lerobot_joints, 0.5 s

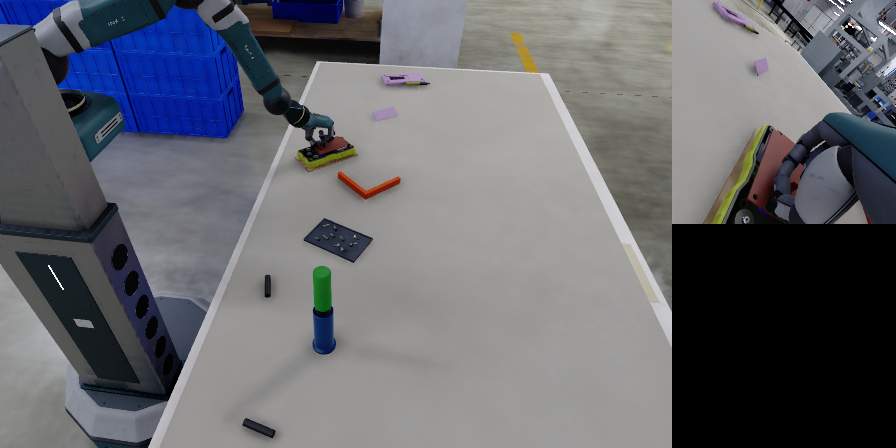R joints 56 66 90 -20 3, 440 -524 802, 10 -10 -99, 53 -84 14, 0, tips 18 40 106, 19 51 108, 7 45 63. Torso joints 710. Base. Camera -763 -732 1551, 74 10 -66, 14 -99 0
{"j1.pos": 55.6, "j2.pos": 65.7, "j3.pos": 89.8, "j4.pos": -20.4, "j5.pos": 2.8, "grip.pos": 0, "thumb_x.pos": 17.7, "thumb_y.pos": 39.6, "thumb_z.pos": 106.1, "index_x.pos": 19.5, "index_y.pos": 50.6, "index_z.pos": 107.7, "middle_x.pos": 6.6, "middle_y.pos": 45.1, "middle_z.pos": 62.5, "t1.pos": 710.3, "forward.pos": 0.0, "left.pos": 0.0, "turn_left.pos": 0.0}

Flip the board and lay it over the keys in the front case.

{"j1.pos": 55.5, "j2.pos": 66.5, "j3.pos": 89.3, "j4.pos": -20.7, "j5.pos": 2.9, "grip.pos": 0, "thumb_x.pos": 19.0, "thumb_y.pos": 47.6, "thumb_z.pos": 101.9, "index_x.pos": 21.3, "index_y.pos": 41.7, "index_z.pos": 100.9, "middle_x.pos": 6.6, "middle_y.pos": 45.2, "middle_z.pos": 62.4, "t1.pos": 710.3, "forward.pos": -0.1, "left.pos": 0.0, "turn_left.pos": 0.0}
